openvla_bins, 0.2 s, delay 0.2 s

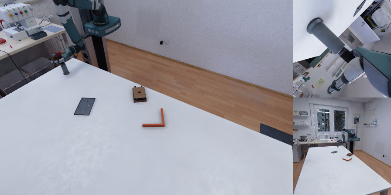R -703 -290 1176, -93 24 -27, 36 67 -65, 96, tips 15 -12 123, 21 104 125, 4 106 126. Base. Camera 780, 2 -70 -71

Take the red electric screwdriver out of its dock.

128 128 128 128 128 128 255 128 128 128 128 127 128 128 128 128 128 128 128
